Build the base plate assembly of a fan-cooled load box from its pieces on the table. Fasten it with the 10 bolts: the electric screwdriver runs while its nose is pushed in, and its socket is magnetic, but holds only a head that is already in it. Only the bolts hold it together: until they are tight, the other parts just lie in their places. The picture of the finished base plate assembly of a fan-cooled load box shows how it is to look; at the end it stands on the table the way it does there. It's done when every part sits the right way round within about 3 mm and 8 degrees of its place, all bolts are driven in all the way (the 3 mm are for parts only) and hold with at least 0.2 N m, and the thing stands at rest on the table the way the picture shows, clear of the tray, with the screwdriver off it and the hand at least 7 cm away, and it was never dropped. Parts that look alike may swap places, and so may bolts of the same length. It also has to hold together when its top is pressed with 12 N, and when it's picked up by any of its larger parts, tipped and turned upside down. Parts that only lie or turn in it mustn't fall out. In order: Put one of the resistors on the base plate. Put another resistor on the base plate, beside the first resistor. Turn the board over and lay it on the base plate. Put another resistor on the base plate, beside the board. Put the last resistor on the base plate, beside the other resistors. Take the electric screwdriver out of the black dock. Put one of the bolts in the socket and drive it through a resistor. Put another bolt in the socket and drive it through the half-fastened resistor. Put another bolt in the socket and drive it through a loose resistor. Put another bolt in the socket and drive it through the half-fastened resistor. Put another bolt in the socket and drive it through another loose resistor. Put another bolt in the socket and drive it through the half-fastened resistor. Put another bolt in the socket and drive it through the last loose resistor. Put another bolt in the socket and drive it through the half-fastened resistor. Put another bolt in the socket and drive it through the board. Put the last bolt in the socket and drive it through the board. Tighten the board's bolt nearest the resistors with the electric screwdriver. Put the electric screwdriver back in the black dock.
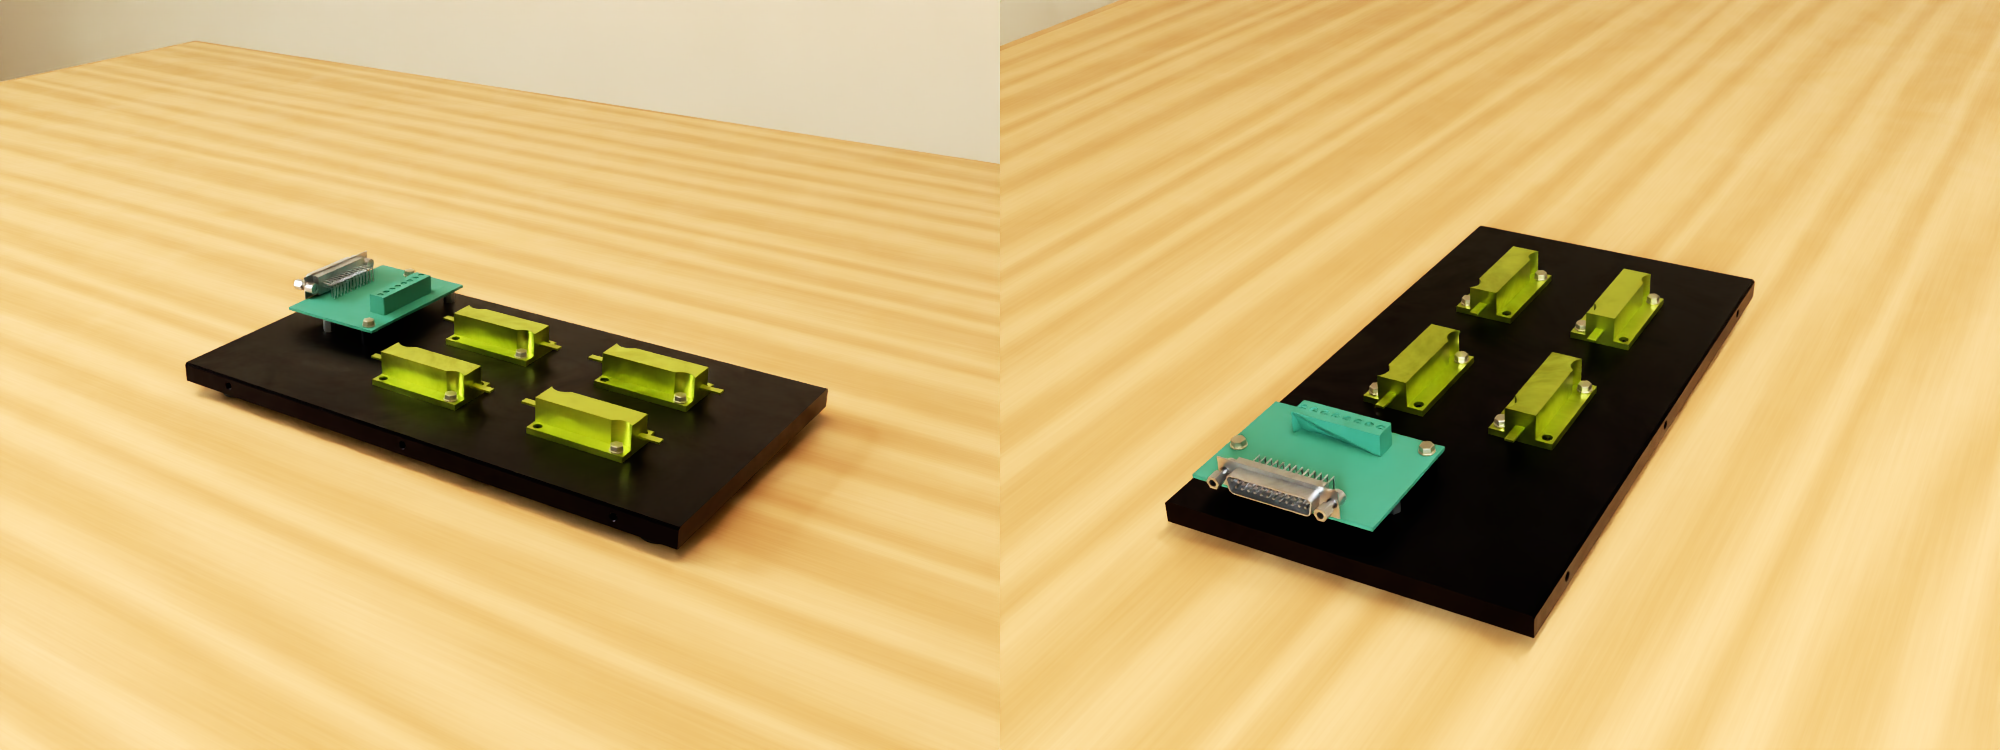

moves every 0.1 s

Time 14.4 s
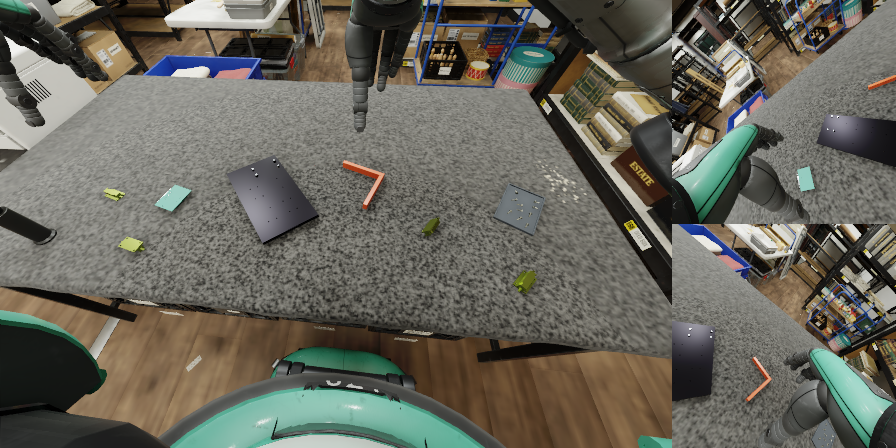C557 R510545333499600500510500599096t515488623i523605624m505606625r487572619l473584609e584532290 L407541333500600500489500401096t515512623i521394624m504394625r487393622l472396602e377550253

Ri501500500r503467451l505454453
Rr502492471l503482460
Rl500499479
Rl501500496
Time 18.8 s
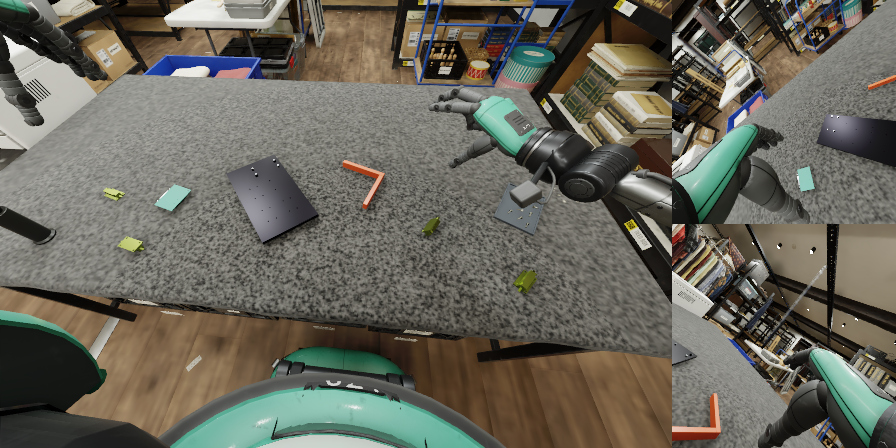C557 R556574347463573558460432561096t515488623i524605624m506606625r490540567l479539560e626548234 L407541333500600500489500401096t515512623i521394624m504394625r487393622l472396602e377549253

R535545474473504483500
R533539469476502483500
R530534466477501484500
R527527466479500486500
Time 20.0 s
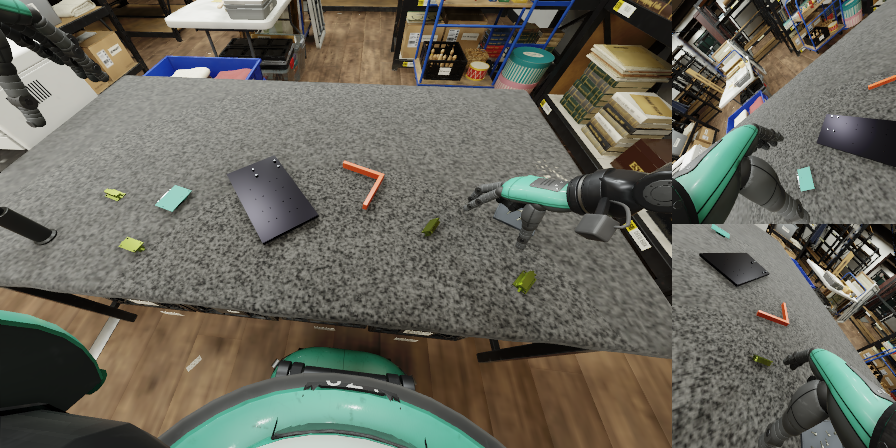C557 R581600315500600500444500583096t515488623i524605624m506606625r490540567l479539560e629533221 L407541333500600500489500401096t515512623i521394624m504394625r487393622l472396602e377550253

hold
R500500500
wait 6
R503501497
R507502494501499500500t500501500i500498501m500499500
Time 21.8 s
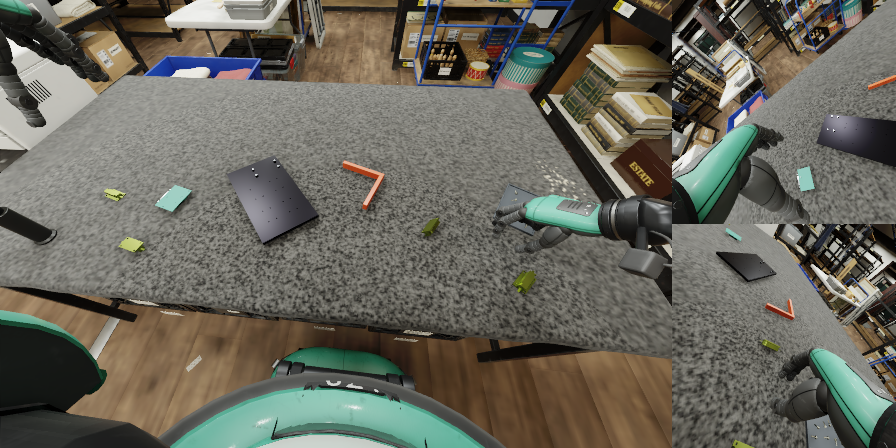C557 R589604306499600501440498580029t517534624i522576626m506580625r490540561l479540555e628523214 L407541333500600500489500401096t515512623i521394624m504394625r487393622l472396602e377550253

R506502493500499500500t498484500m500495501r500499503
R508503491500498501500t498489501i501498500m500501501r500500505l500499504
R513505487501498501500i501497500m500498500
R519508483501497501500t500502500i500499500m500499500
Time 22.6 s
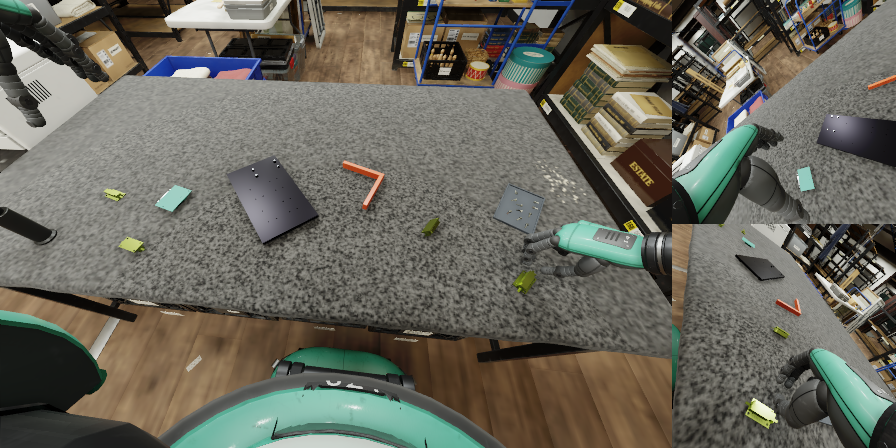C557 R601608295496600504434495575009t516540620i523564624m506565623r491540564l479539557e626517206 L407541333500600500489500401096t515512623i521394624m504394625r487393622l472396602e377550253

R508504493
hold
Rt500492501l500500501
hold
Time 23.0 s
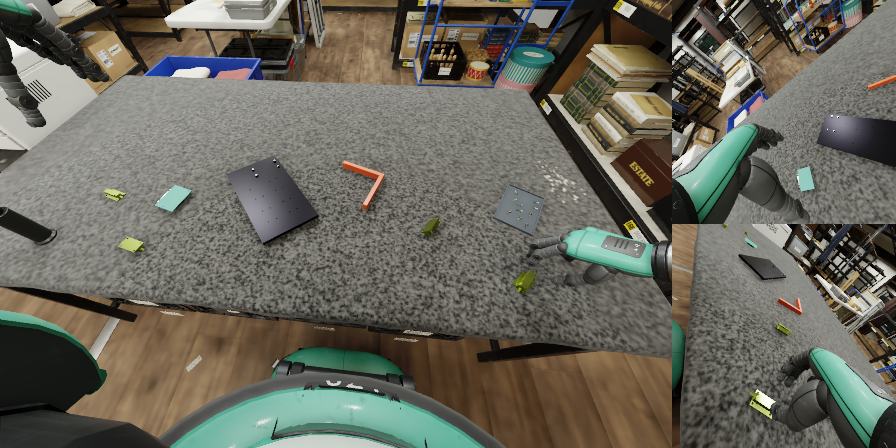C557 R603609293496600504434494575032t515524624i523570626m506571625r491540566l479539559e625517205 L407541333500600500489500401096t515512623i521394624m504394625r487393622l472396602e377550253

hold
hold
hold
hold
hold
hold
hold
R500500500
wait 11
R500502500
R502508501
R503515503
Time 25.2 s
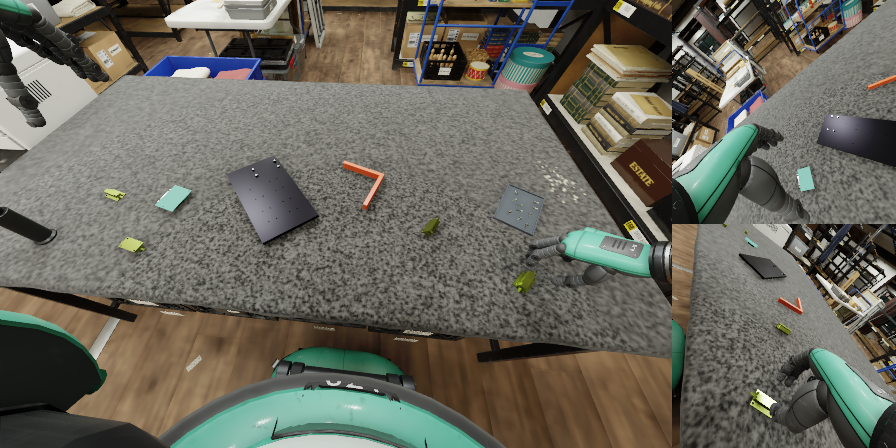C557 R603611293496600504434494575032t515523624i523570626m506571625r491540566l479539559e626518205 L407541333500600500489500401096t515512623i521394624m504394625r487393622l472396602e377550253

R503521504499501500500
R503524503
R502523501500501500500
R501517501
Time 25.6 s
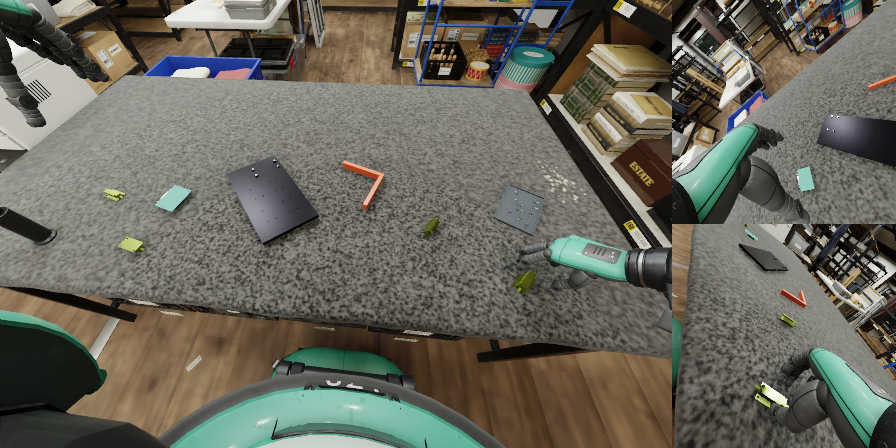C557 R604620294496600503435495575032t515523624i523570626m506571625r491540566l479539559e627523209 L407541333500600500489500401096t515512623i521394624m504394625r487393622l472396602e377550253

R500511500
R499506501
hold
R500500500
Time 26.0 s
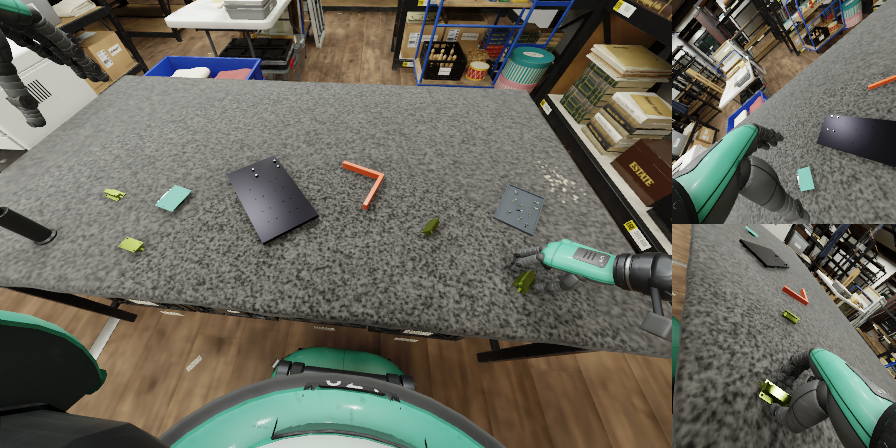C557 R604623295496600504435495576032t515523624i523570626m506571625r491540566l479539559e628525211 L407541333500600500489500401096t515512623i521394624m504394625r487393622l472396602e377550253

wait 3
Rt500501500i500498500m500499500
R501501499t500502500
R501502498t500507499i500496499m500497499r499500498l500500499
R501501498500501500500t501511498i500495499m500495499r499500497l501500497
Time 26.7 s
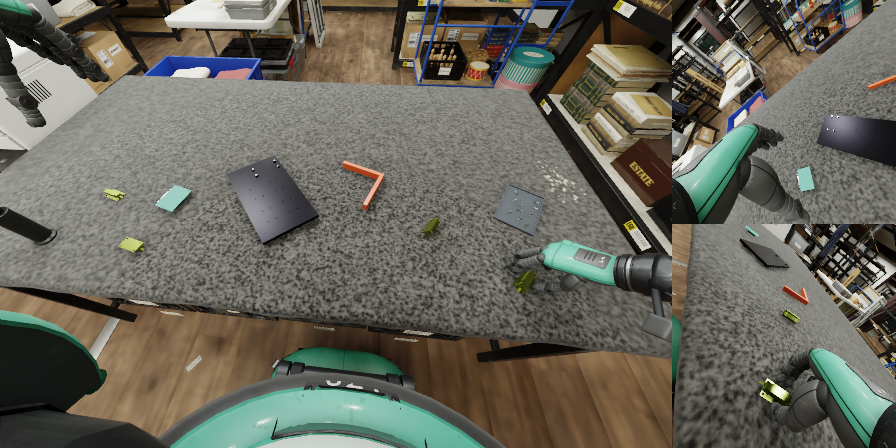C557 R604623294496600504435495576028t515526624i523568625m506570625r490540566l479539559e628525211 L407541333500600500489500401096t515512623i521394624m504394625r487393622l472396602e377550253

Rt501511498i500495499m500495499
R500500500i500496499m500496499r500500497l501501497
Rt500505499i500496499m500496499r500500497l501501498
Rl500500498
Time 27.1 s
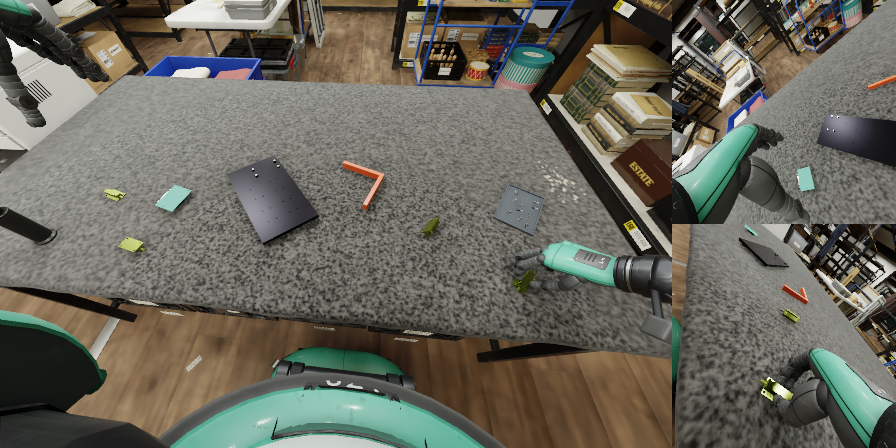C557 R604623294496600504435495576013t516536622i524563624m506564624r490540562l479540556e628525211 L407541333500600500489500401096t515512623i521394624m504394625r487393622l472396602e377550253

Rr500500497l500500498
Rt500504499i499497500m500498500l500500498
Rr500501497l500501498
Rm500498500l500501498
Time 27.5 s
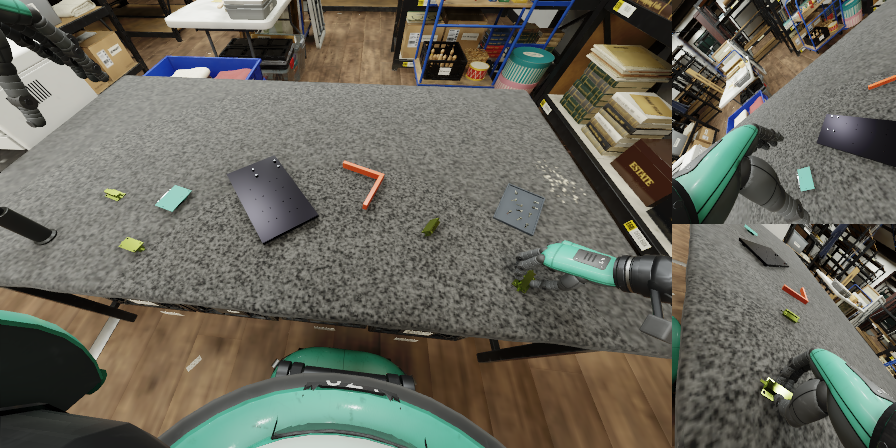C557 R604623294496600504435495576011t516536622i523562625m506562624r490541558l478540553e628525211 L407541333500600500489500401096t515512623i521394624m504394625r487393622l472396602e377550253

Rt500505499i500496499m500497499r500501498
Rr500501498l500501498
hold
Rr500501499
Rt500506498i499496499r500502499
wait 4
Rt501505499
R500498500
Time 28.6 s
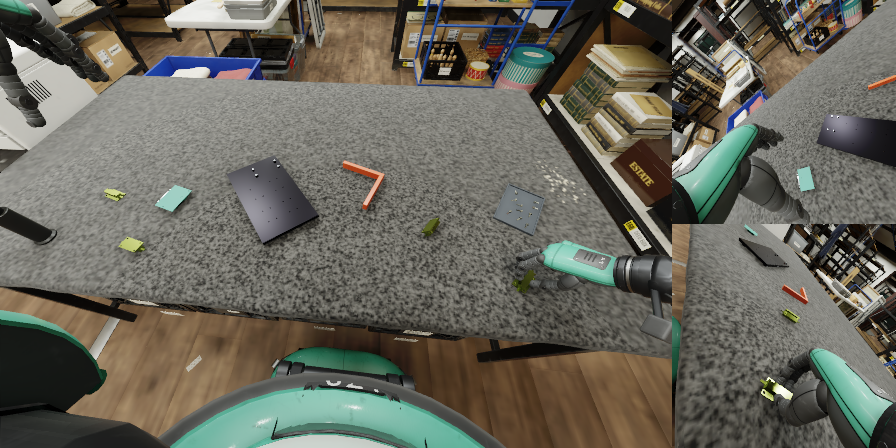C557 R604623294496600504435495576010t516536623i523561625m506562624r490543555l478542551e628525210 L407541333500600500489500401096t515512623i521394624m504394625r487393622l472396602e377550253

R501493500m500497500
R501486499t501506498
R501476499i500496499
R500468498t501507498i500495499m500496499
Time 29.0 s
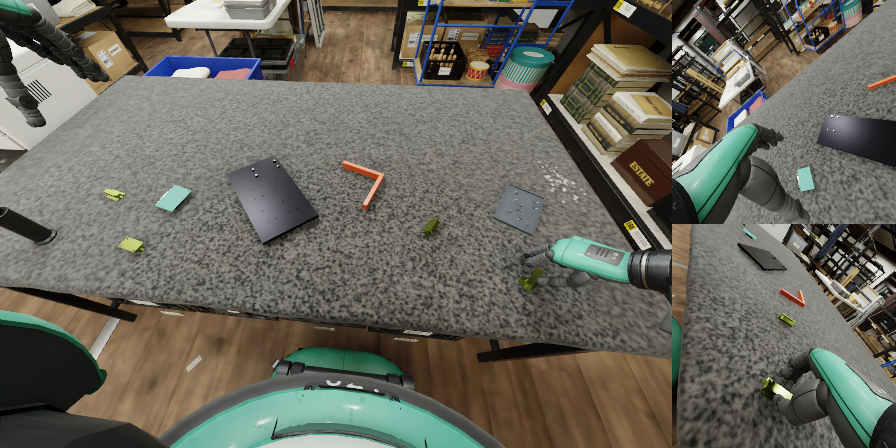C557 R604617294496600504435495576010t516536623i523561625m506562625r490543555l478542551e627522208 L407541333500600500489500401096t515512623i521394624m504394625r487393622l472396602e377550253

R500464500
R499467501
R499474501t500508498
R500482500
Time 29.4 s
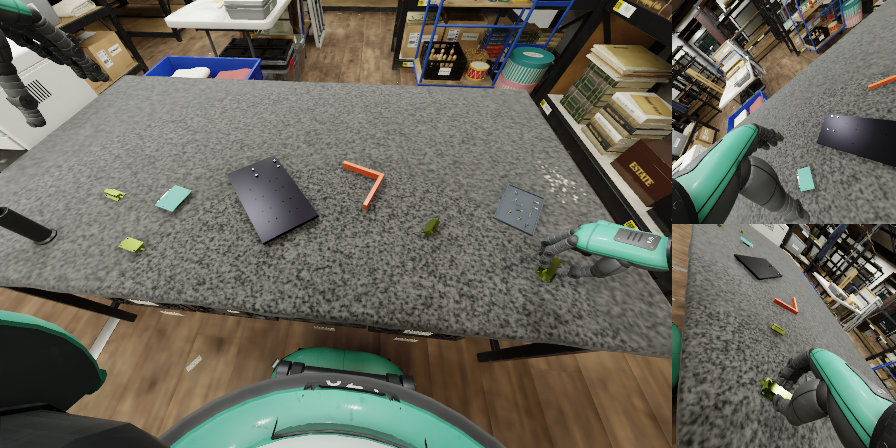C557 R604605294497600504435495576010t516536623i524561625m506561625r490543555l478542551e625516204 L407541333500600500489500401096t515512623i521394624m504394625r487393622l472396602e377550253

R499491500
R500497500t501509497i499495499m500496498
hold
hold
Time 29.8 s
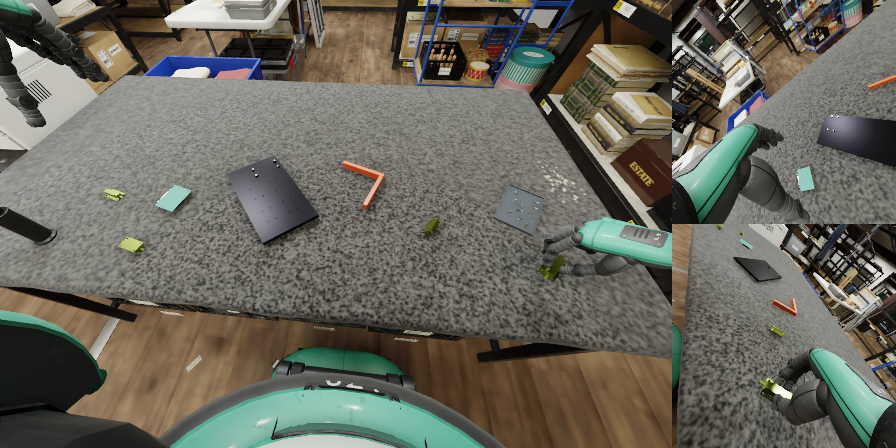C557 R604603294496600504435495576010t516536623i524561625m506561624r490543555l478542551e624515203 L407541333500600500489500401096t515512623i521394624m504394625r487393622l472396602e377550253

hold
hold
B500503500
B500511500
B500523500
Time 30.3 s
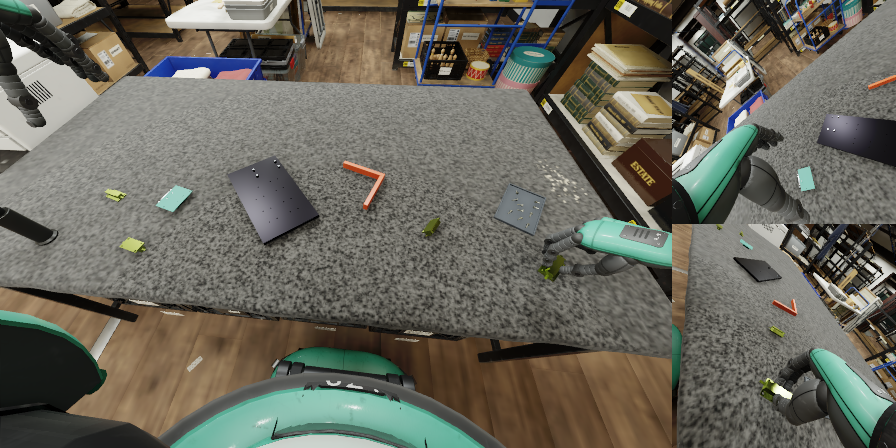C557 R604604294496600504435495576010t516536623i524561625m506561624r490543555l478542551e623515203 L407541333500600500489500401096t515512623i521394624m504394625r487393622l472396602e376550253

B501534499
B501543499
B501550499
B500556499
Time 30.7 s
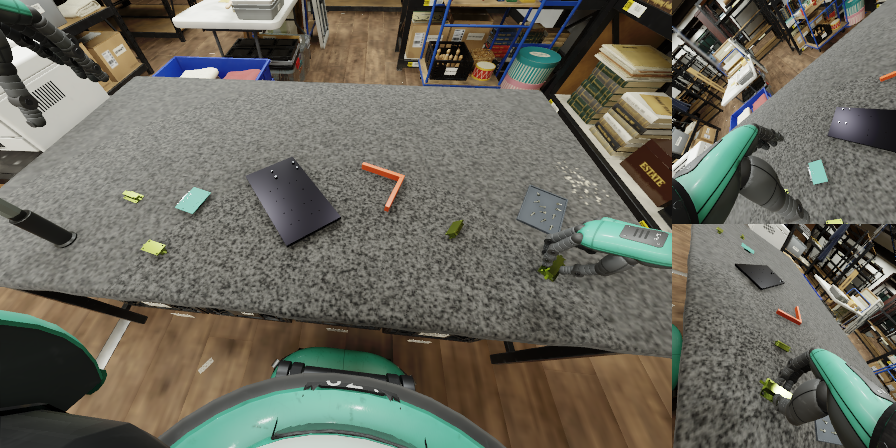C556 R600601294496600504436495576010t516536623i524561625m506561624r490543555l478542551e620513203 L403539334500600500489500401096t515512623i521394624m504394625r487393622l472396602e373548254

B501559499
Ri499494498 B501561499
B501560499
B501557499
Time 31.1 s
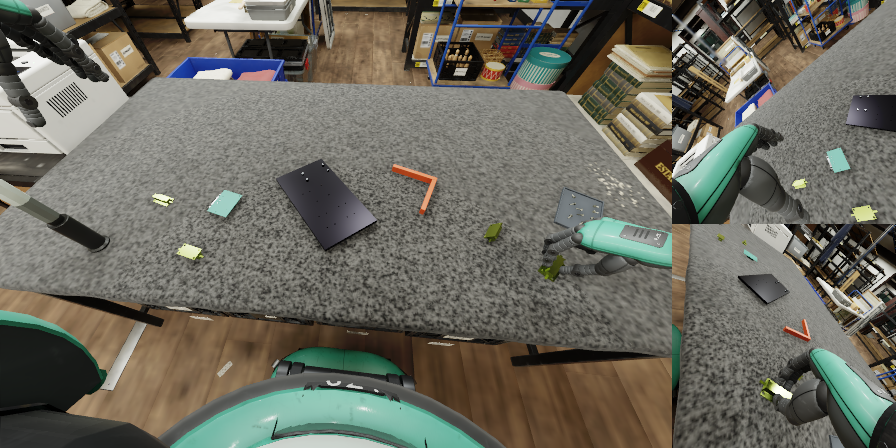C556 R601604293496600504435495576010t516536623i524560625m506561624r490543555l478542551e622516202 L404542332500600500489500401096t515512623i521394624m504394625r487393622l472396602e374550252

B501551500
B501544500
B500535499
B500525499
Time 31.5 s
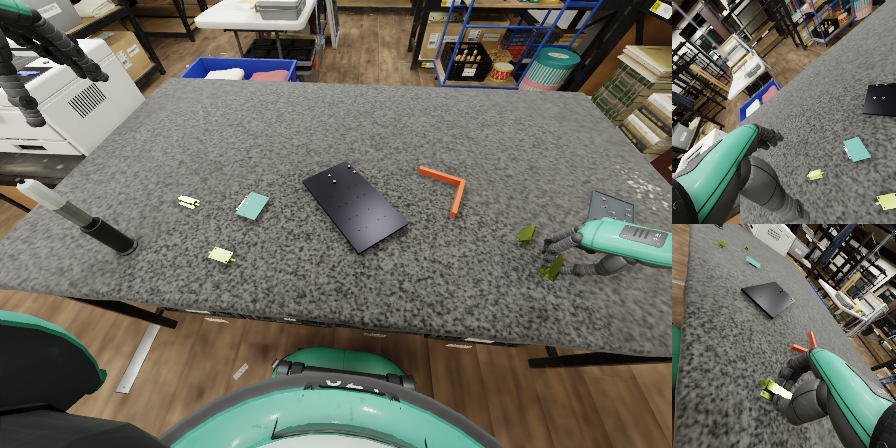C556 R603601293497600504435495576010t516536623i524560625m506561624r490543555l478542551e624514202 L406540332500600500489500401096t515512623i521394624m504394625r487393622l472396602e377548251

B500514500
hold
hold
hold
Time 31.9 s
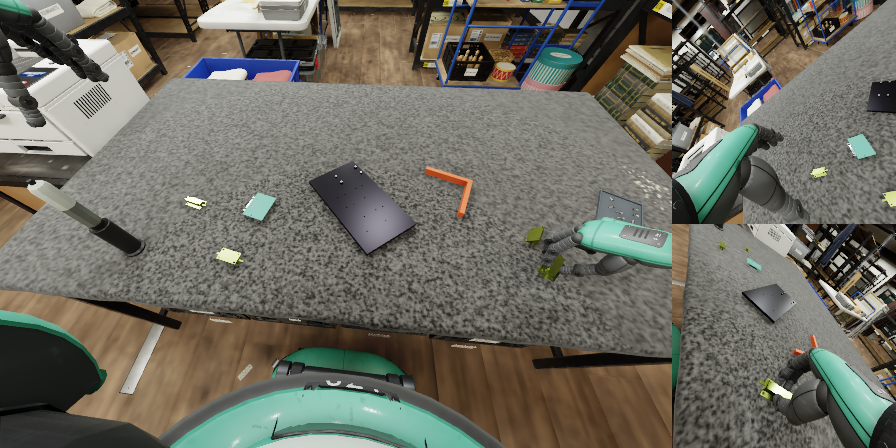C556 R604603294496600504435495576010t516536623i524560625m506561624r490543555l478542551e625515203 L407541332500600500489500401096t515512623i521394624m504394625r487393622l472396602e377549252

hold
Rt502509498
hold
hold
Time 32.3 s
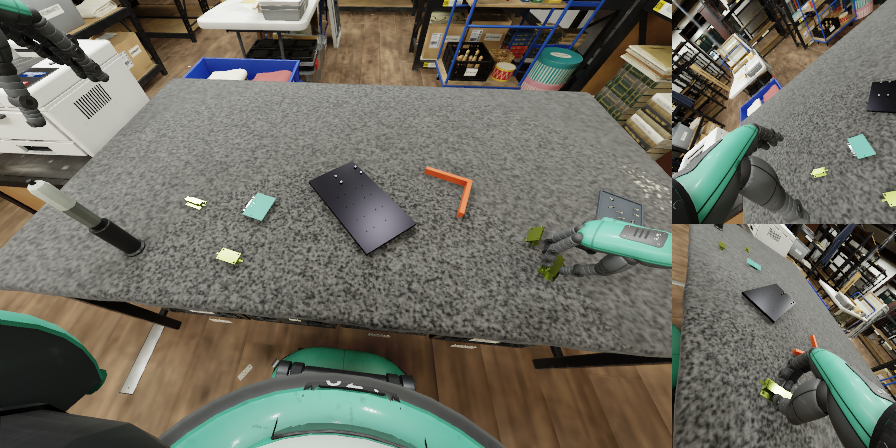C556 R604603294496600504435495576010t516536624i524560625m506561624r490543555l478542551e624515203 L406541332500600500489500401096t515512623i521394624m504394625r487393622l472396602e377549252

Rt501509497
hold
hold
hold
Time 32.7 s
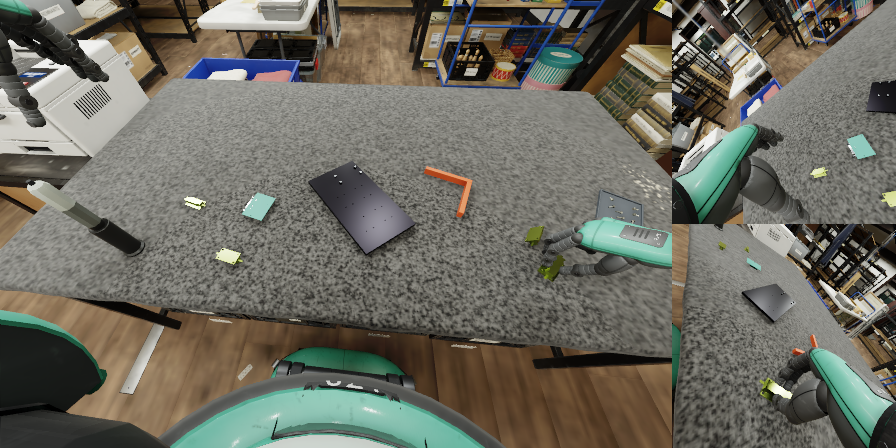C556 R603603294496600504435495576010t516536624i524560625m506561624r490543555l478542551e624515203 L406541332500600500489500401096t515512623i521394624m504394625r487393622l472396602e376549252

hold
hold
hold
Ri499495499m500496499
hold
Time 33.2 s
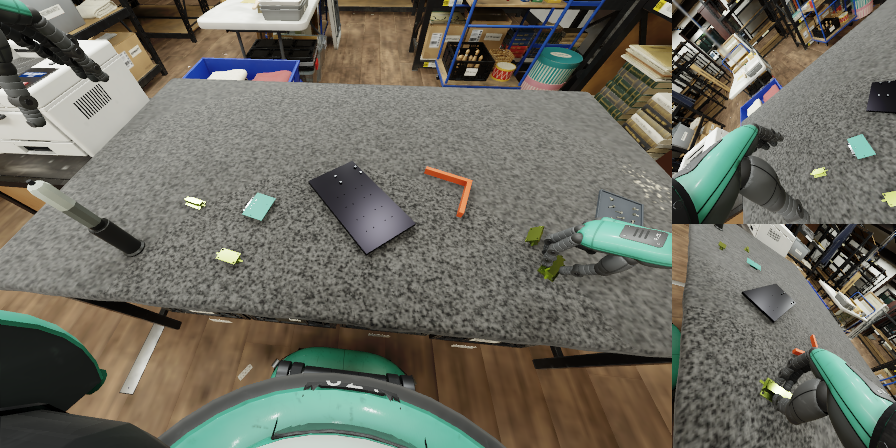C556 R603603294496600504435495576010t517536624i524561625m506561625r490543555l478542551e624515203 L406541332500600500489500401096t515512623i521394624m504394625r487393622l472396602e377549252

hold
hold
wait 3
R498500501500499500500
R493500504500496500500
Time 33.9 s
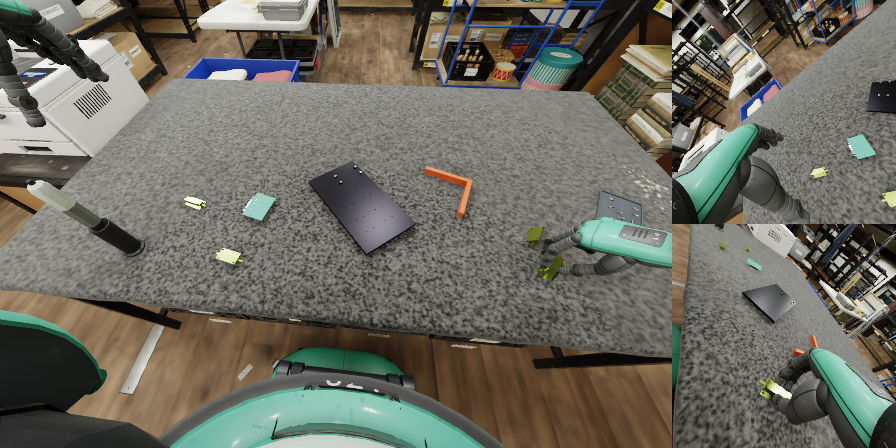C556 R603603294496600504434495575010t517536624i523561626m507561625r490543555l478542551e624515203 L406541332500600500489500401096t515512623i521394624m504394625r487393622l472396602e377549252

R485502508500492500500
R476504514500487500500
R467506520500482500500
R460504526500477500500
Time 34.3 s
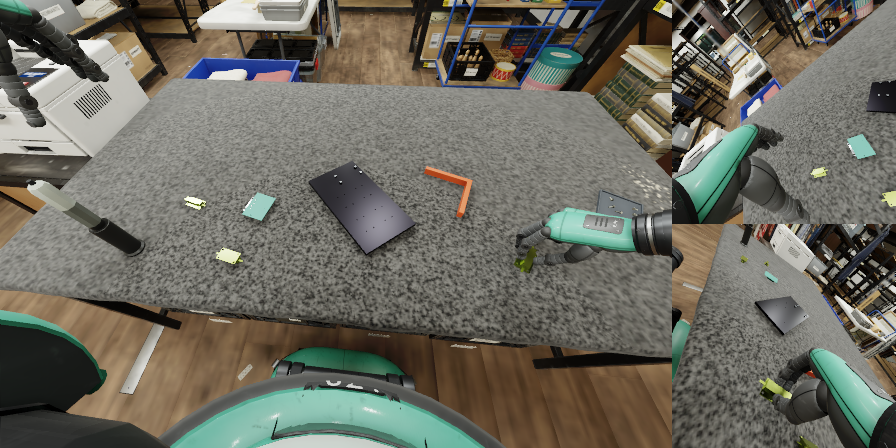C556 R593605300496600503421495560010t517536624i523561626m507561625r490543555l478542551e627521210 L406541332500600500489500401096t515512623i521394624m504394625r487393622l472396602e377549252

R456503530500475500500
R454502531500473500500
R453501531500473500500
R453499530500473500500
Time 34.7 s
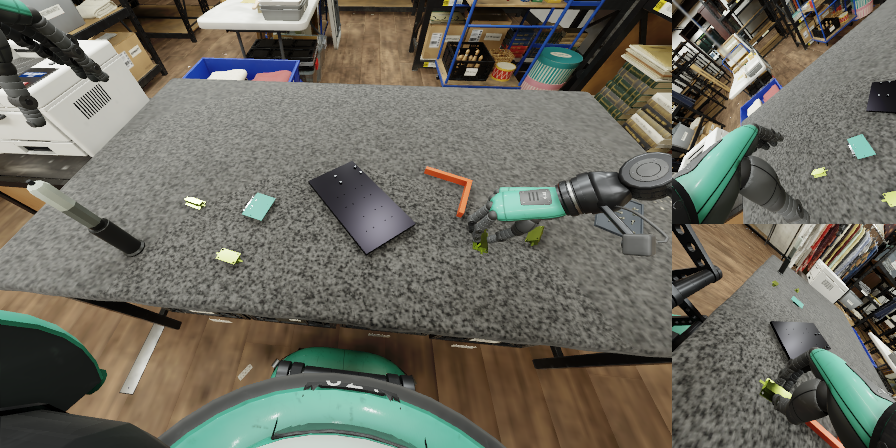C556 R574605312495600501404495527010t517536624i523561626m507561625r490543555l478542551e627540228 L406541332500600500489500401096t515512623i521394624m504394625r487393622l472396602e376549252

R453498530501473500500
R452499530501473500500e475531560
R451500529500473500500
R450500527500474500500
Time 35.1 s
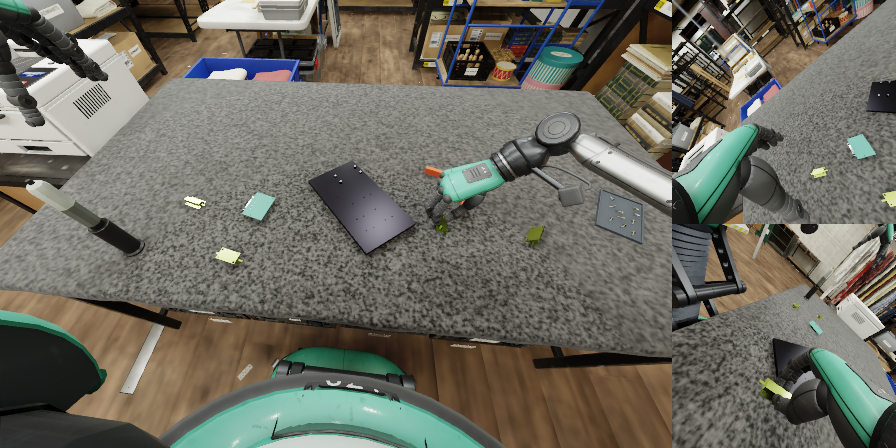C556 R555605324495600499401495490010t517536624i523561626m507561625r490543555l478542551e618553252 L406541332500600500489500401096t515512623i521394624m504394625r487393622l472396602e376549252

R451502526500474500500
R453507526501474500500
R457511525501476500500
R463513522501479500500
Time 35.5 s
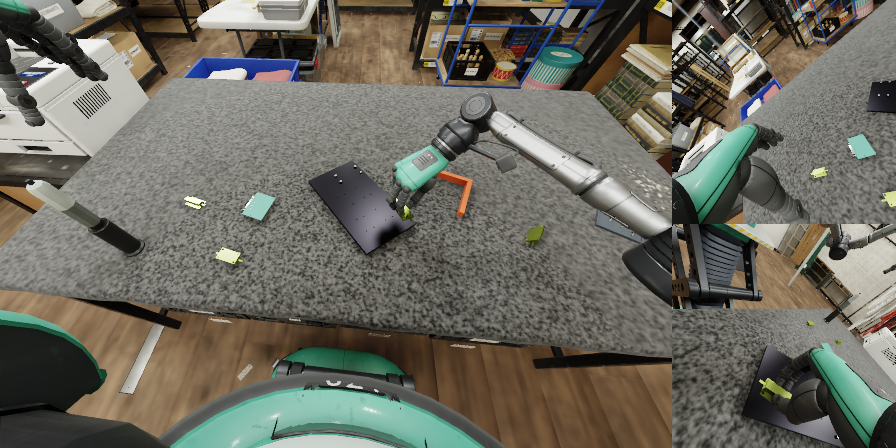C556 R537608334495600497410494456010t517536624i523561626m507561625r490543555l478542551e599559274 L406541332500600500489500401096t515512623i521394624m504394625r487393622l472396602e377549252

R470512517500483500500
R479510512501488500500
R487507506501493500500
R494503502m499496499
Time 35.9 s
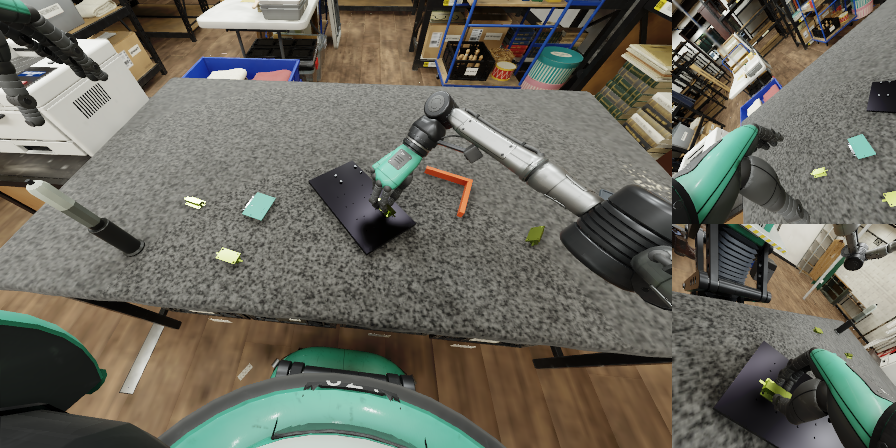C556 R529612338495600496418494443010t517536624i523561626m507561625r490543555l478542551e585559282 L406541332500600500489500401096t515512623i521394624m504394625r487393622l472396602e377549252

hold
R500500500
R500500500500500500500
hold
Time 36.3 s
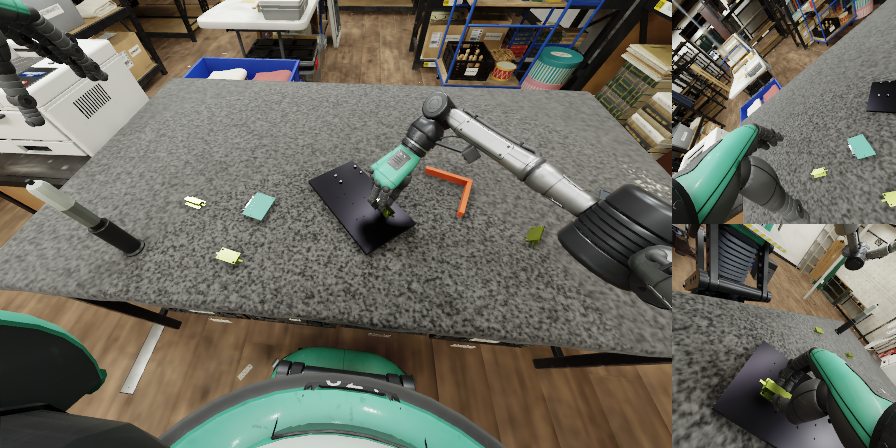C556 R529612338495600497418494443009t517536624i523561626m506561625r490543555l478542551e584559283 L406541332500600500489500401096t515512623i521394624m504394625r487393622l472396602e376549252

R500499500
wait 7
Rt500509497
hold
hold
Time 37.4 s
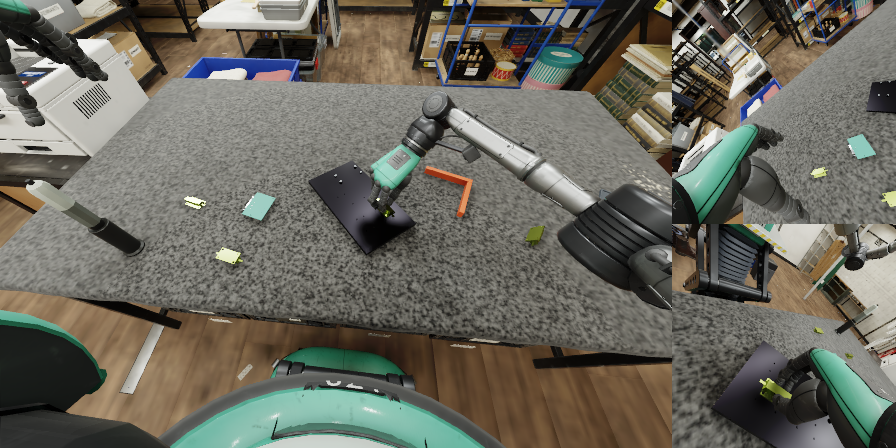C556 R529612339495600497418494443009t516536624i523561626m506561625r490543555l478542551e584559283 L406541332500600500489500401096t515512623i521394624m504394625r487393622l472396602e376549252

hold
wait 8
Rm500496498
hold
hold
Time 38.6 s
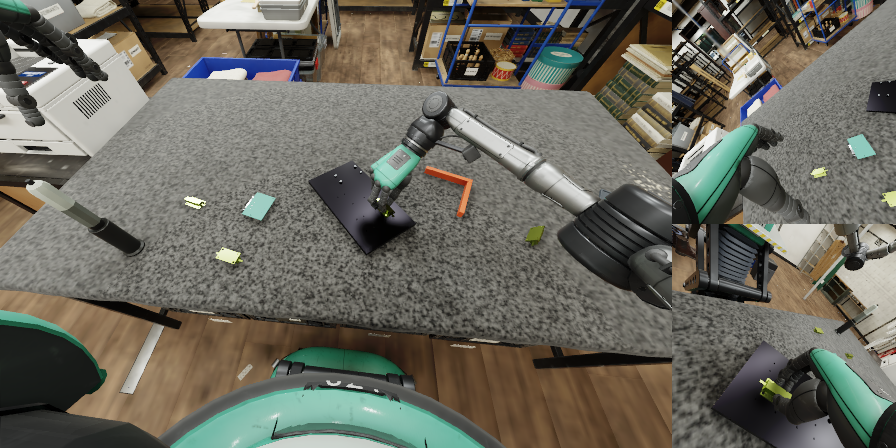C556 R529612339495600497418494443009t516536624i523561626m506561625r490543555l478542551e584559283 L406541332500600500489500401096t515512623i521394624m504394625r487393622l472396602e376549252

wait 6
R500501500
R500503501e498496502
R500506502500499499500
R501508502
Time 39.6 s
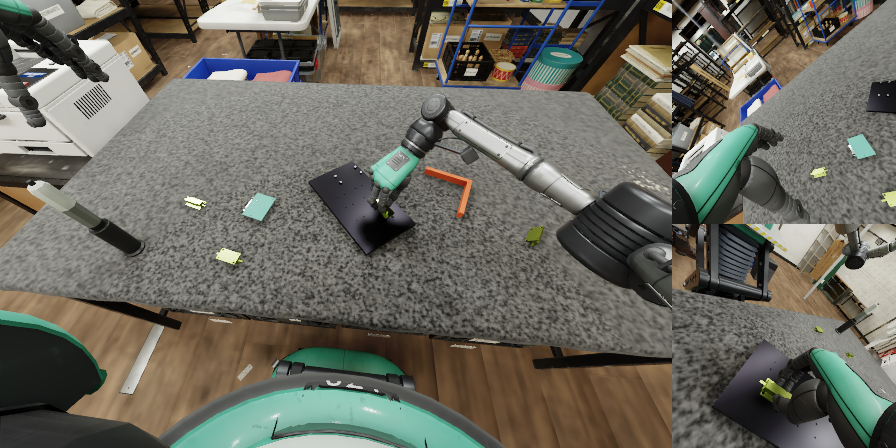C556 R529614339496600497418495443009t516536624i523561626m506561625r490543555l478542551e583558284 L406541332500600500489500401096t515512623i521394624m504394625r487393622l472396602e377549252

R501511501500499498500
R501509502
R501506501
R501504500
